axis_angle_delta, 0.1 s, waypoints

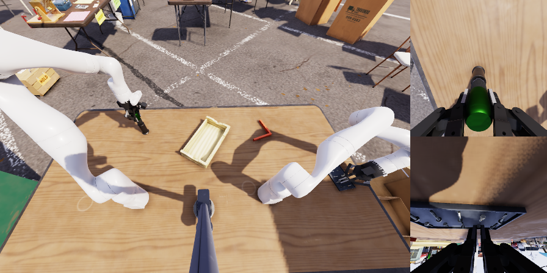R 115 -758 789, -18 69 -70, -97 -26 0, 6. L 485 378 920, 0 0 -100, -98 18 0, 33. Camera -90 -2 1573, 54 -2 -84, -3 -100 0

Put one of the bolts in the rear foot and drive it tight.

right position: -0.1 0.3 0.7; rotation: -0.31 -0.05 -0.95 0.9; gripper: 0.0
left position: 0.1 0.1 0.8; rotation: 0.04 -0.16 0.99 0.9; gripper: 0.0
